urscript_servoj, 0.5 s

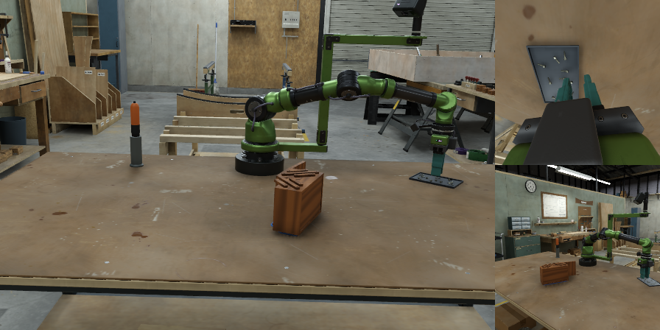R joints -59 68 50 49 -74 93 6, 125 571 48, 0 -1 -100, 88 -48 0, 26. Camera 1688 -30 473, -97 -1 -26, -1 100 3
servoj([-1.0366, 1.1948, 0.8642, 0.8520, -1.2968, 1.6238, 0.1024])
rq_move(184)

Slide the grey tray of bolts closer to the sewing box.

servoj([-1.0430, 1.2019, 0.8492, 0.8428, -1.2838, 1.6157, 0.2715])
